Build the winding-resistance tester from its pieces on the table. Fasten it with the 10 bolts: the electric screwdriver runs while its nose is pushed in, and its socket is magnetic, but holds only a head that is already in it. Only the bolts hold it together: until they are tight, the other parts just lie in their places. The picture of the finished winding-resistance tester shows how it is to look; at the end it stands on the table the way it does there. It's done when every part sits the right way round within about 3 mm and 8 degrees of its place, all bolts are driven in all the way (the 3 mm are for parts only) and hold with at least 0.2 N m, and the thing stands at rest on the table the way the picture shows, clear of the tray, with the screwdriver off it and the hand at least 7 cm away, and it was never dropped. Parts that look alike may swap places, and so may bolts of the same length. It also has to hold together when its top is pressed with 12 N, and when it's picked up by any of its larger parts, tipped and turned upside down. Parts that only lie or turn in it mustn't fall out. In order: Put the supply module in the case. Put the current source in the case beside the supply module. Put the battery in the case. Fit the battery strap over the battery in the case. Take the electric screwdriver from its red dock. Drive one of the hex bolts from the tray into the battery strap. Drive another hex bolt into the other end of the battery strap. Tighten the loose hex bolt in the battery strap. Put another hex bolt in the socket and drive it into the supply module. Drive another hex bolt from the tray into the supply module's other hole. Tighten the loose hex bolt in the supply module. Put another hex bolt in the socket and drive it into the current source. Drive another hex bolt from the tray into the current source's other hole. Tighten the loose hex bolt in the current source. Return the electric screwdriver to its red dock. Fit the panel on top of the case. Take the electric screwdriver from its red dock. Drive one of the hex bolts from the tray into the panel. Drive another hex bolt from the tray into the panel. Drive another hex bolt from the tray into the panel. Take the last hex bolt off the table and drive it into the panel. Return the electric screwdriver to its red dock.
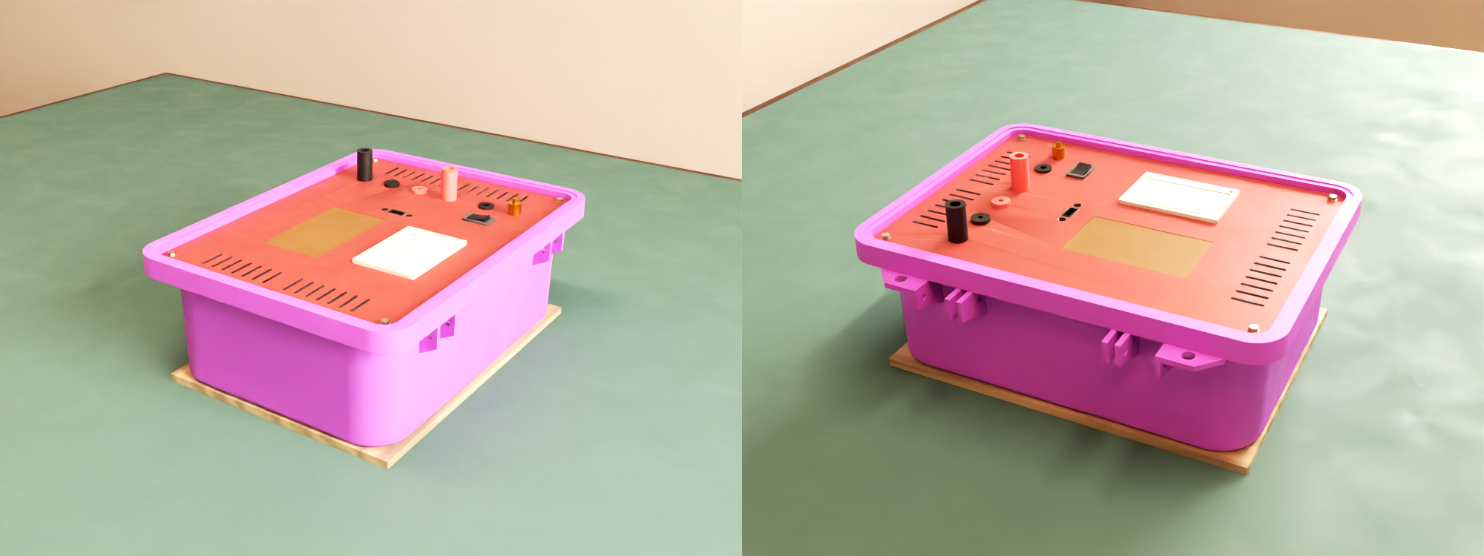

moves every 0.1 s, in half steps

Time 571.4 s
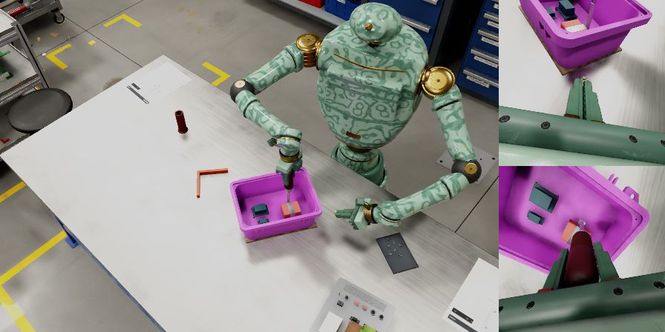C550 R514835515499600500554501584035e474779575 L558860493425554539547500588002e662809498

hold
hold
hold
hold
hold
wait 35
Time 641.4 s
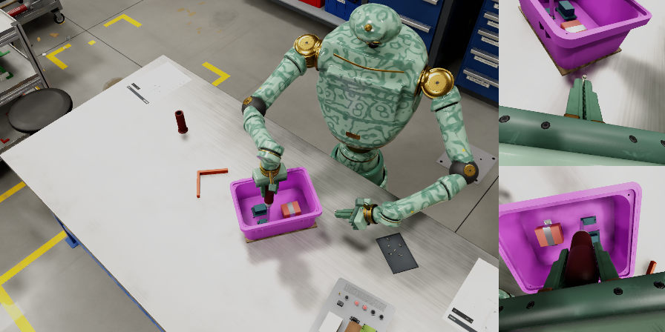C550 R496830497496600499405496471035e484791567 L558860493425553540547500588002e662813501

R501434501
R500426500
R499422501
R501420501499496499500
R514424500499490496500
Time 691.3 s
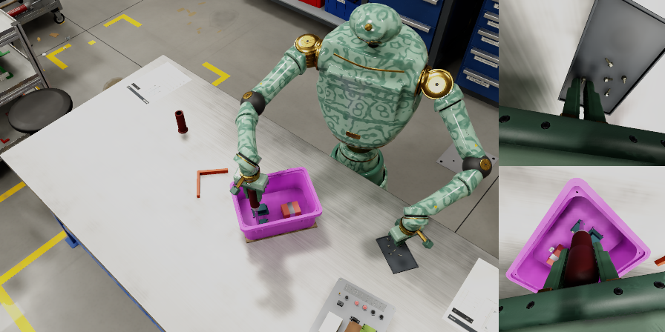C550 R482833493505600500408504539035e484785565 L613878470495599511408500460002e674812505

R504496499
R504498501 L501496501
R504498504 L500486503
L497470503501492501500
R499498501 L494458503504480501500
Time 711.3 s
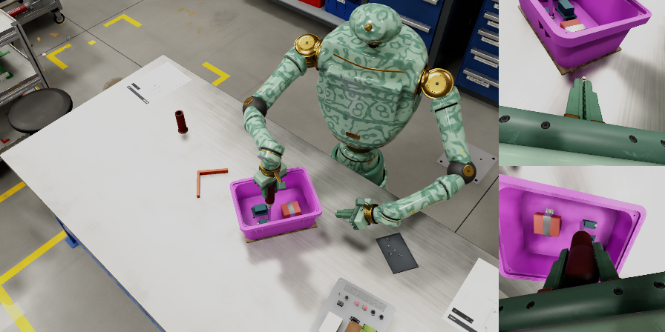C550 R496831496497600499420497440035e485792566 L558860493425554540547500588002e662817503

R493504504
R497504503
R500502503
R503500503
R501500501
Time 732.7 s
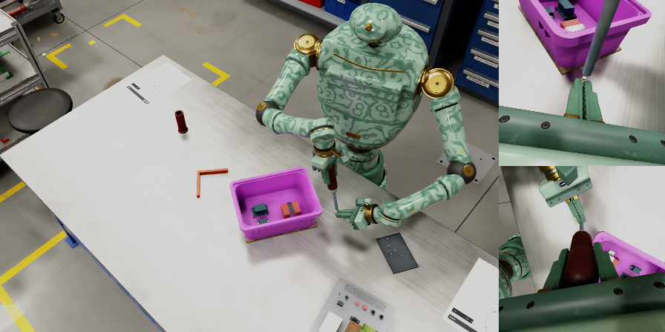C550 R550813497520597490439504421035e498789555 L558860493425554540547500588002e662816503

R506504500
R500506503
R499506504
R499504504
R499502504
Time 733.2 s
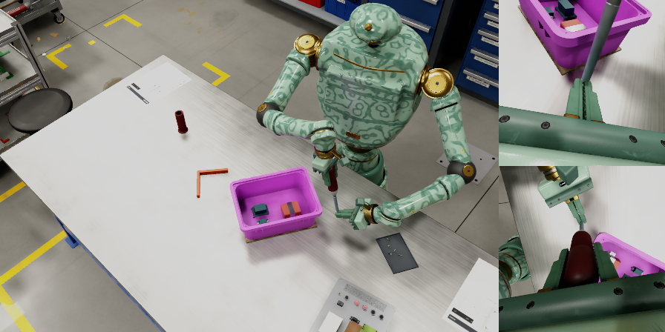C550 R550816497520597490439504421035e498790555 L558860493425554540547500588002e662816503

R497500503
R497500503 L501498501
R497500503
R497500503
hold
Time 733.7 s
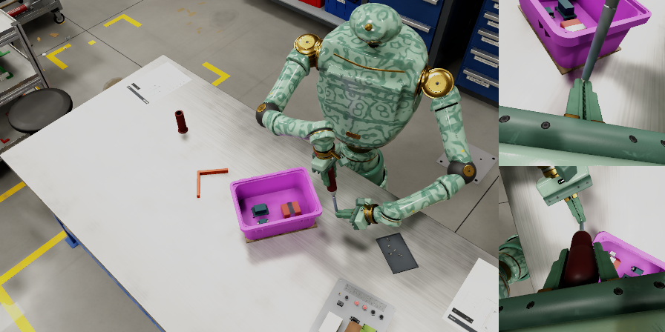C550 R549816497520597490439504421035e497791556 L558860493425554539547500588002e662816503

R500502503
R499502504
R501496501
hold
hold
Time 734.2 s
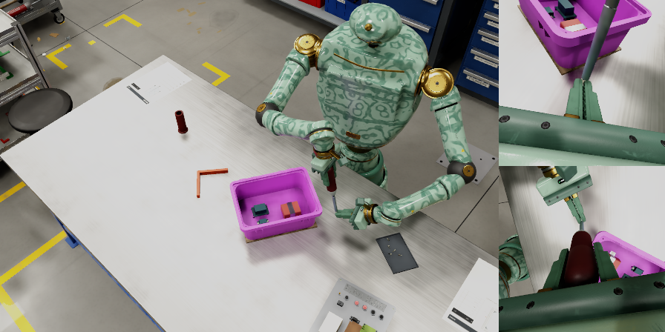C550 R549816498520597490439504421035e497791556 L558860493426554539547500588002e662816503

hold
L501498501
hold
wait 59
R499498499
R499500496
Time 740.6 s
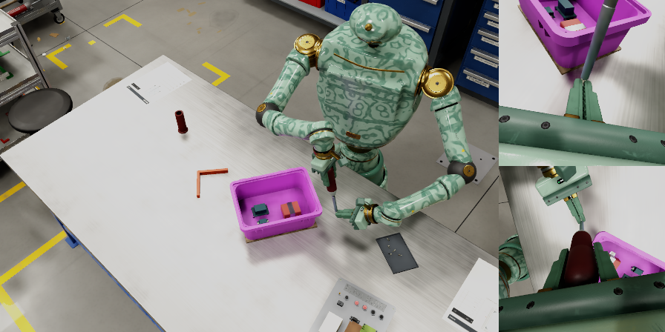C550 R549817497520597490439504421035e498791556 L558860493425554539547500588002e662816503

hold
R504498501
R504498504
R503500506
R497500503
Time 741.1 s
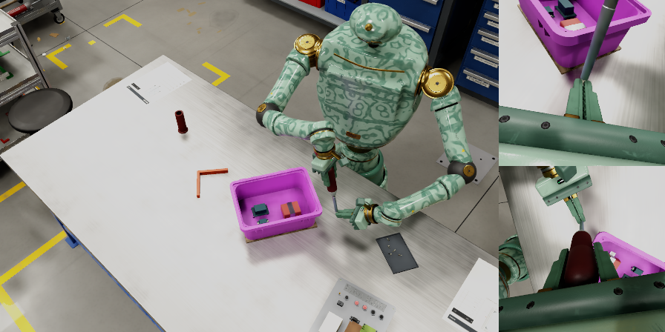C550 R549817497520597489439504421035e498791556 L558860493426554540547500588002e662816503

R496500501
R496500499
R500498497
R503498500
R504498501500504500500
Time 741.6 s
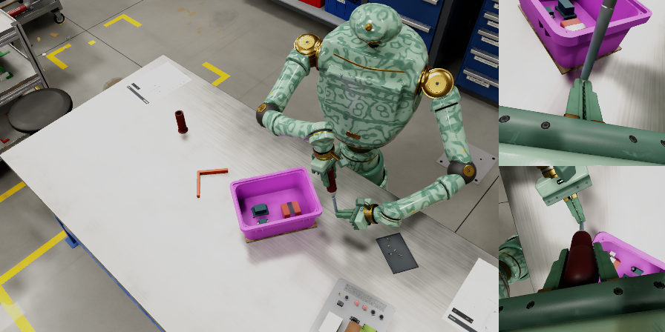C550 R549817497520597490439505421035e498791556 L558860493426554539547500588002e662816503

R503500503506530497500
R501500504511558495500
R500498503514572492500
R501498501514576492500
R501498501516576493500
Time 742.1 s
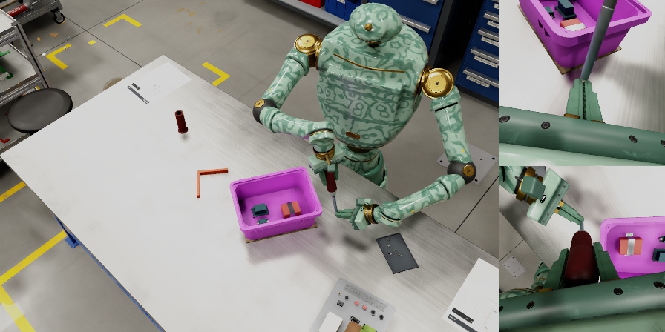C550 R549817497520597489407516468035e495787556 L558860493426554539547500588002e662816503

R501500501514576492500
R500500503514574492500
R499498501513568493500e496486499
R500498500510542496500
hold
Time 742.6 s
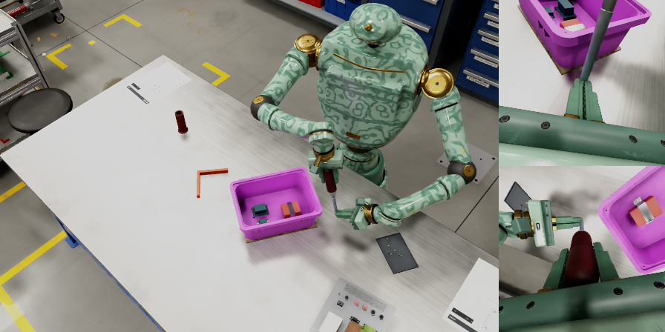C550 R549817497520597489405522523035e493783556 L558860493425554540547500588002e662816503

hold
hold
hold
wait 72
L500498500500500500515
L500498500500500500508
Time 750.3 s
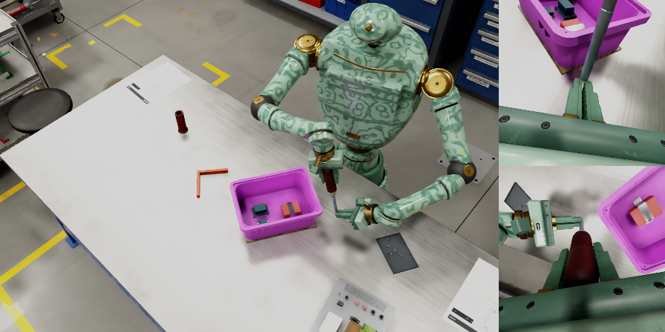C550 R549817497520597489405522522035e493783556 L558860493425554539547500588003e662816503

hold
L501500501
R501494501 L501502501497502500500
L500508500496504501500
R500490503 L499512493487510504500
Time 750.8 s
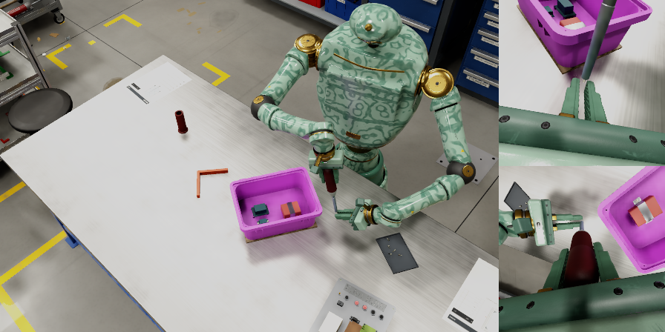C550 R549817497520597489405522522035e493782556 L558861492426554540549503587009e662817503

R499482504500502500500 L500516486474518505500
R497470508500508500500 L502516479462528509500
R498458516503518500500 L503514475452538513500
R497450523507530499500 L506508472445544515500
R494446531510542499500 L510502470442548515500
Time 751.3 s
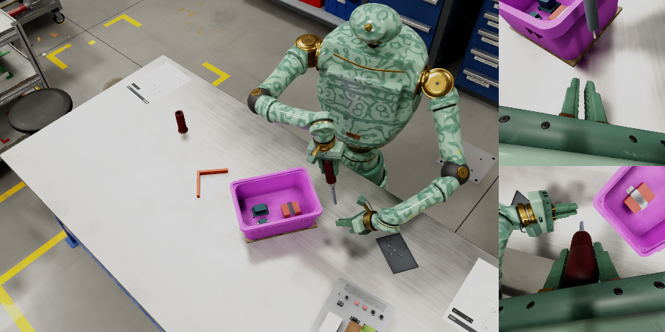C550 R548809500519598489409521535035e491775557 L559865486432562539569537563009e657817502

R487446538513554499500 L513500471443552513500
R477448542513562499500 L516498471443554513500
R467456540513566499500 L519494471446554513500
R457462539514568500500 L523494472446556513500
R450468535514568500500 L524494474449558513500
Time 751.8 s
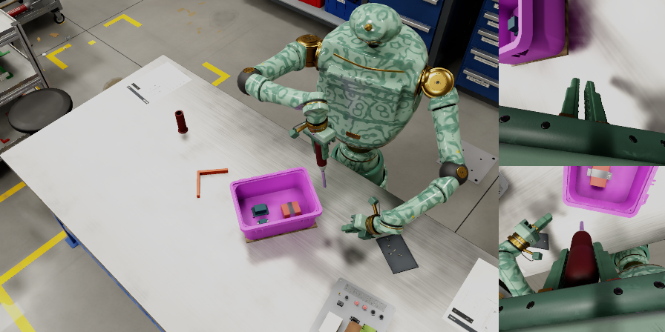C550 R540796512513599492448514585035e483758564 L564864477443574535576564489009e654815500

R443472533511566500500 L526492475450560512500
R439478532511566500500 L524492476452562511500
R434484530510568502500 L526492478455562511500
R433490526510568502500 L529492478456564509500
R430494520510568502500 L530492479457566508500
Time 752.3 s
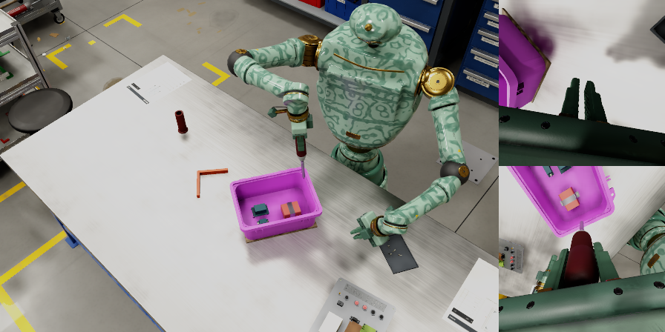C550 R523793519508600495508505600035e475748578 L572862470455583531543551425009e654812498

R429500516508568503500 L530492479460566508500
R428506512508568503500 L530492479462568509500
R432510507506568503500 L530492479463570508500
R436514503506566503500 L531492481465570506500
R438520499506566503500 L533492482469570505500
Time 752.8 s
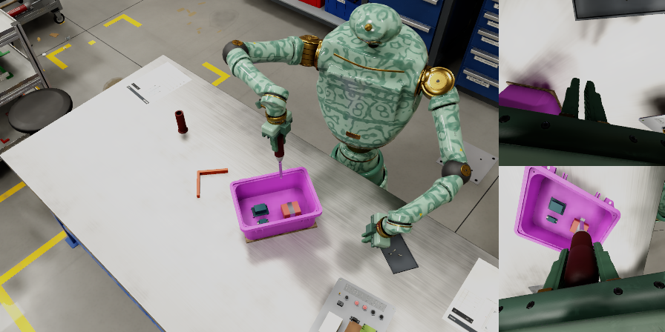C550 R504796521503600498566499575035e471745587 L580860465467591527481521404009e654810497

R442528495504566504500 L533492482470572504500
R448534492504562504500 L533492482470572504503
R459540489504554504500 L534492484473574504503
R469548488503542503500 L534492486476574504496
R480554491501528501500 L534496486477576502500
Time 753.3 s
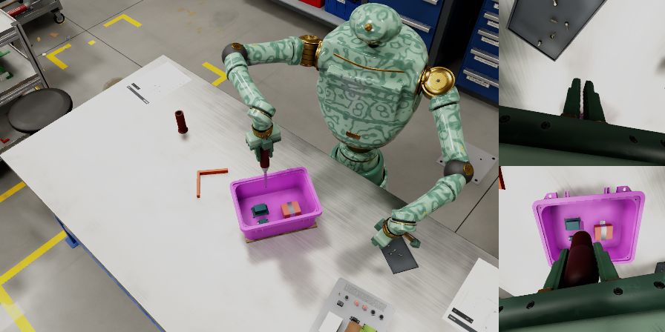C550 R492808518500600501594500534035e470747587 L589858460480596521423498437007e655808496

R489558497501516501500 L536498488479576501500
R494562500 L538496488482576498500
R500560503 L538498488484576498500
R503552503 L537500489487578498500
R504540501 L537500492487578498500
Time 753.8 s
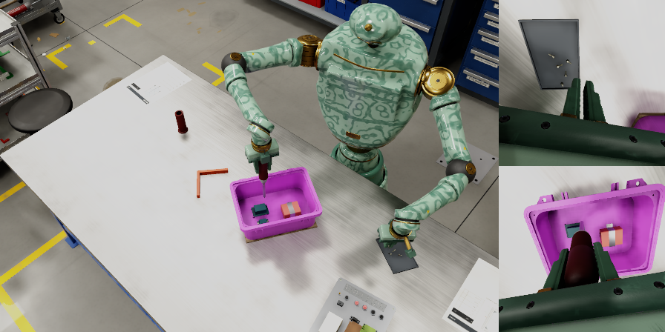C550 R491823518499600501596500529035e469756585 L597858457493598516400493498007e656807495

R504526501 L538500494489578497500
R503514503 L538504496493578496500
L538508499494578494500
L535512502497578494500
L532514505499578493500
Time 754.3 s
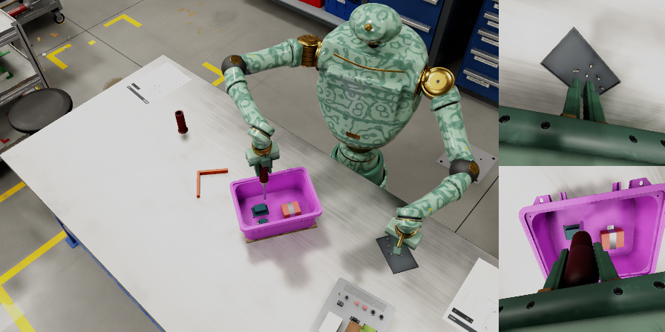C550 R492828518499600501595500530035e468758585 L608860456508599509430499571007e660808497

L531520506500574492500
L525524509503570492500
L520530509504560493500
L514532509503546494500e498524516
L510532507501530496500
